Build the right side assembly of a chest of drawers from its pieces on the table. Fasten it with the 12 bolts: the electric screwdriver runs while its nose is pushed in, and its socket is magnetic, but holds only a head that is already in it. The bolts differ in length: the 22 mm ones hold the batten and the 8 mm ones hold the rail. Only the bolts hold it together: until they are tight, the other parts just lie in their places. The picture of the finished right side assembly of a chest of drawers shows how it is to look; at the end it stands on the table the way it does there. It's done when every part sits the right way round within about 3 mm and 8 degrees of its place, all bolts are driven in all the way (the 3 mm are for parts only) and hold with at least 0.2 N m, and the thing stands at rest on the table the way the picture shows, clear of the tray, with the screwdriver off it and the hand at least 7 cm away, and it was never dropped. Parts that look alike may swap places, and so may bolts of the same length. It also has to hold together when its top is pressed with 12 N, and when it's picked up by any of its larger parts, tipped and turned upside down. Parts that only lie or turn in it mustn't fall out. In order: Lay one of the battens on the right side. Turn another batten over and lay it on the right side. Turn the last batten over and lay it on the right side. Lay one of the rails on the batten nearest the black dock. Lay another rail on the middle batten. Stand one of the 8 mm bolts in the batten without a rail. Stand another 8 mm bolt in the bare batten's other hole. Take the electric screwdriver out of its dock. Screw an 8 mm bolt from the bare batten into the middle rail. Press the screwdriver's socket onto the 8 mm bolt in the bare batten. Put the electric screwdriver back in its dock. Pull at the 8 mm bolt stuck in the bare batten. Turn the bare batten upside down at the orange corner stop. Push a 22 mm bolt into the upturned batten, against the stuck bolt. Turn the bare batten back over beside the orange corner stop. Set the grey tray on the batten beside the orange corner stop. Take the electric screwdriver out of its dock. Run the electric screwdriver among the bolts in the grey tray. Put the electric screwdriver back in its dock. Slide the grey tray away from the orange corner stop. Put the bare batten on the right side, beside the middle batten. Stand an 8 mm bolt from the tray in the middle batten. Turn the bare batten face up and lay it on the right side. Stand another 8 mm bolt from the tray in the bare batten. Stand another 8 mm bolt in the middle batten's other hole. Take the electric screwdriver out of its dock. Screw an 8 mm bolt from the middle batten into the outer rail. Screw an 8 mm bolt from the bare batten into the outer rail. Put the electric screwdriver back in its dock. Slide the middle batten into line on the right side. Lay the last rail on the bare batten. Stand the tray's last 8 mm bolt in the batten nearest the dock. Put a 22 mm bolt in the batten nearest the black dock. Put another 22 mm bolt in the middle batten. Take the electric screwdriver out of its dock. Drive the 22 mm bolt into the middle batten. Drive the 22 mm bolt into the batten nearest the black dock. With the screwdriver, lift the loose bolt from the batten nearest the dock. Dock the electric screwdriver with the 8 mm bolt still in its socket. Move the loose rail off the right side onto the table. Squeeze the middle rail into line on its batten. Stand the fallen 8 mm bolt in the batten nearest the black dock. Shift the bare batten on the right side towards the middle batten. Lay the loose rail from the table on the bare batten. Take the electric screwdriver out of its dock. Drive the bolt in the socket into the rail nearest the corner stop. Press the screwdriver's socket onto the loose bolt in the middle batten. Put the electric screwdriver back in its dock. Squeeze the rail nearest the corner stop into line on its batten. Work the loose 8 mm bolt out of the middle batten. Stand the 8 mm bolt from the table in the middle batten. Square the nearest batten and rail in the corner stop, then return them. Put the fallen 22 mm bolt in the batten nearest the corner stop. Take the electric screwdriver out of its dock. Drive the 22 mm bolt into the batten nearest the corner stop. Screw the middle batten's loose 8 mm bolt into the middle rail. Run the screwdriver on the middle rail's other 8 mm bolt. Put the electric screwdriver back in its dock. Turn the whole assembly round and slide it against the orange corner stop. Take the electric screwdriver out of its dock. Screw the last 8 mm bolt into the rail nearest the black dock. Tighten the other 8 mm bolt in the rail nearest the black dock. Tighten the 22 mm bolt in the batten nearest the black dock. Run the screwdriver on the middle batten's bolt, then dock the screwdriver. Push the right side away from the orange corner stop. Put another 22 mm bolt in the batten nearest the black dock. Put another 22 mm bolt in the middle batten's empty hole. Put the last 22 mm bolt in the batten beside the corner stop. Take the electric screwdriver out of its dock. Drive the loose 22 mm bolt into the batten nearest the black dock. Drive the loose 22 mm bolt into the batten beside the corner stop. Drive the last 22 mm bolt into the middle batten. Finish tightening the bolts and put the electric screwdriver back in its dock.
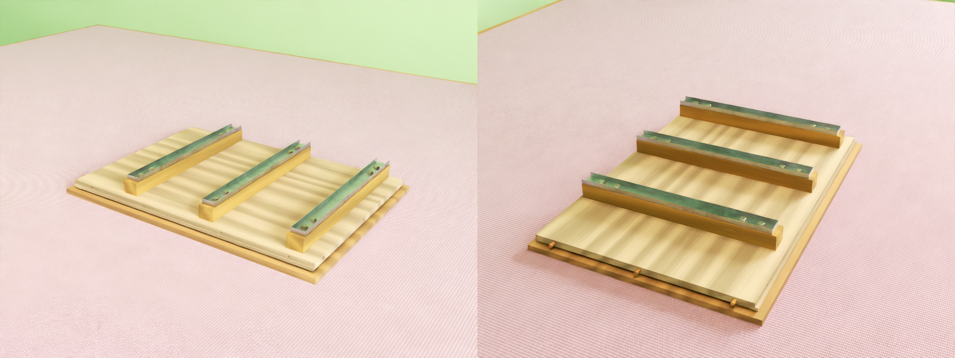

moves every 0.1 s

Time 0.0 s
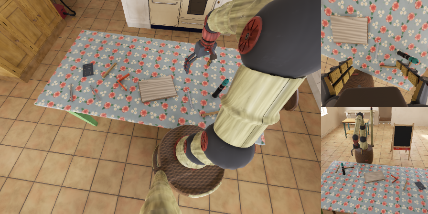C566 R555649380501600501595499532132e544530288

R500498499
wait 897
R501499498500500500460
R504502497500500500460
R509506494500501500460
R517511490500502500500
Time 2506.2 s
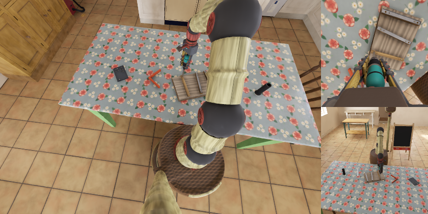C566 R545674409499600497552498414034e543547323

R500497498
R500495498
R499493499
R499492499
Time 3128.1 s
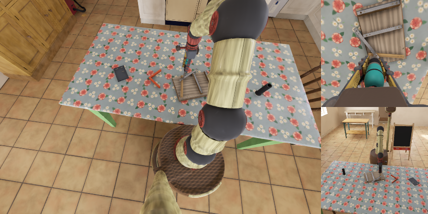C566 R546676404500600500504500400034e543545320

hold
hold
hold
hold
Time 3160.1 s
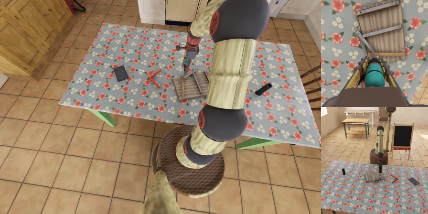C566 R546675404500600500504500400033e543545319

hold
hold
hold
hold
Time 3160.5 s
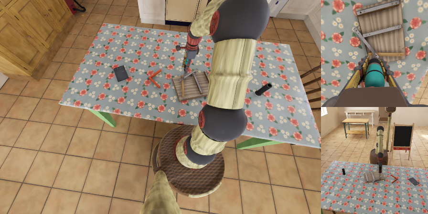C566 R546675404500600500504500400033e543545319

hold
hold
hold
hold
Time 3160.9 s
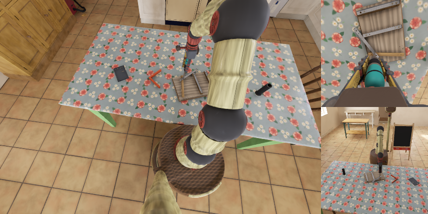C566 R546675404500600500504500400033e543545319

hold
hold
hold
hold
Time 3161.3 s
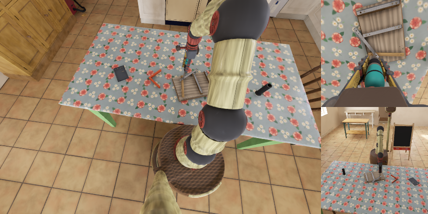C566 R546675404500600500504500400033e543545319

hold
hold
hold
R499498499
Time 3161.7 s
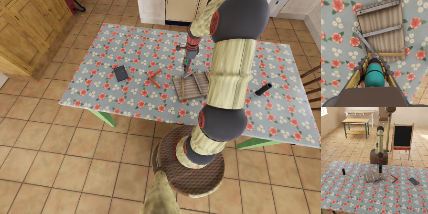C566 R546675404500600500504500400033e543545319

hold
R500498499
R500497498
hold
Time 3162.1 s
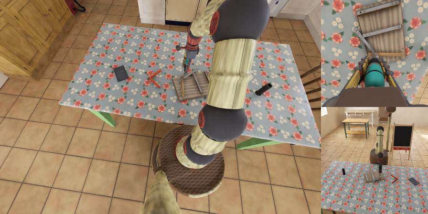C566 R546675404500600500504500400033e543544319

R499496498
R499495499
R500495499
hold
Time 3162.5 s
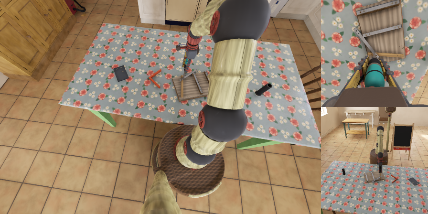C566 R546675403499600500504500400033e543544319

hold
R500496500
hold
hold
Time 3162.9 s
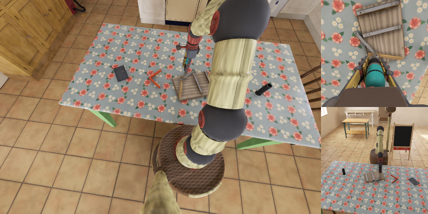C566 R546675404499600499504499400033e543544319

hold
hold
hold
hold
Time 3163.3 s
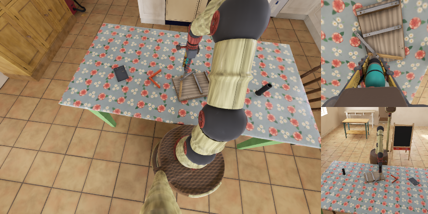C566 R546674404499600500504500400033e543544319

hold
hold
hold
hold
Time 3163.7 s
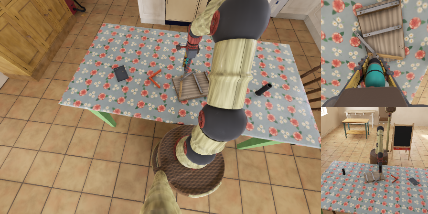C566 R546674404499600500504500400033e543544319

hold
hold
hold
hold
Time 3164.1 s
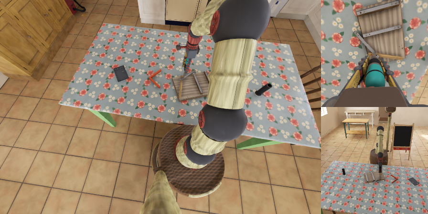C566 R546674404499600500504500400033e543544319

hold
hold
hold
hold
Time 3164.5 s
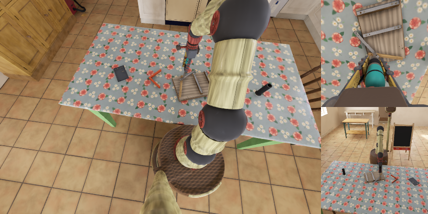C566 R546674404499600500504500400033e543544319

hold
hold
hold
hold
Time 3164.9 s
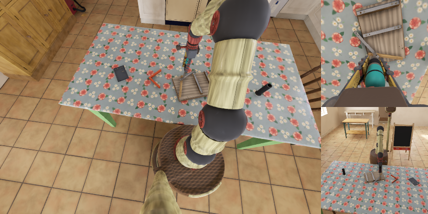C566 R546674404499600500504500400033e543544319

hold
hold
hold
hold
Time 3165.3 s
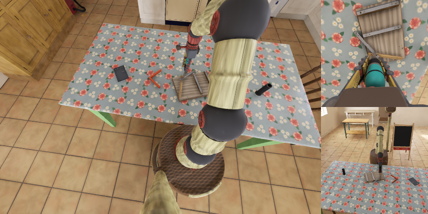C566 R546674404499600500504500400033e543544319

hold
hold
hold
hold
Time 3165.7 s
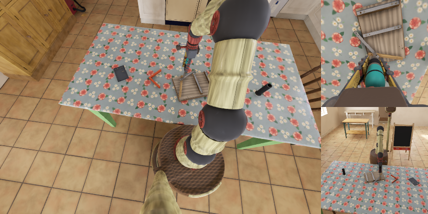C566 R546674404499600500504500400033e543544319

hold
hold
hold
hold
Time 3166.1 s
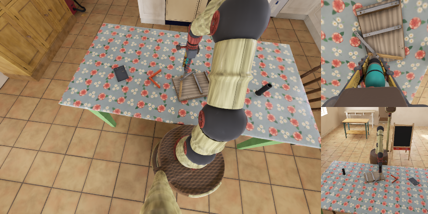C566 R546674404499600500504500400033e543544319

hold
hold
hold
hold
